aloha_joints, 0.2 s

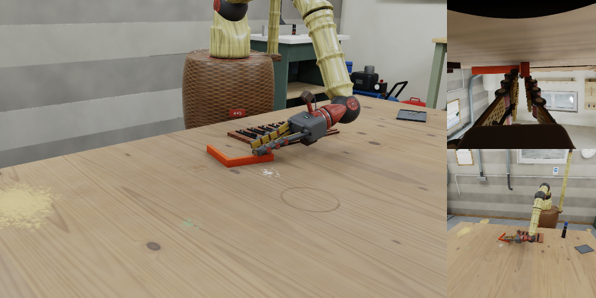R joints -18 57 34 58 -81 77 -33, 743 -51 35, 28 -92 -28, 96 30 -1, 11. Torso joints 198. Base. Camera 1772 -334 389, -93 17 -32, 17 98 2
[-0.311, 0.990, 0.591, 1.005, -1.416, 1.345, -0.569, 0.08, 0.198, 0.000, 0.000, 0.000]

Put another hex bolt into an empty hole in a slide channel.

[-0.307, 0.985, 0.598, 1.010, -1.433, 1.340, -0.556, 0.08, 0.198, 0.000, 0.000, 0.000]
